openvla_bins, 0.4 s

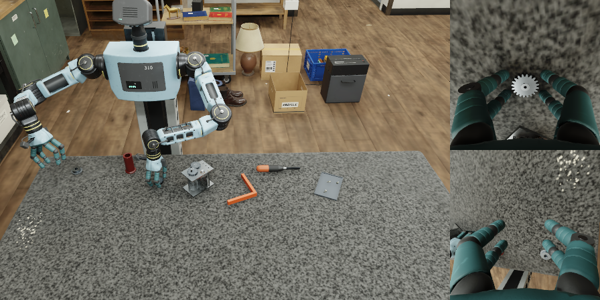R -669 43 1436, 29 86 41, -94 18 29, 59, tips 19 -38 131, 19 38 131, -19 38 131, -19 -38 131. L -296 130 1627, 0 77 63, 24 -61 75, 47, tips 19 31 131, 19 -32 131, -19 -31 131, -19 32 131. Base. Camera 1146, 0 -77 -63

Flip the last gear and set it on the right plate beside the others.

128 128 128 128 128 128 135 128 128 128 128 128 128 128 128 128 128 128 128 128 118 119 128 128 128 117 128 129 128 128 127 128 128 127 128 128 129 128 128 128 128
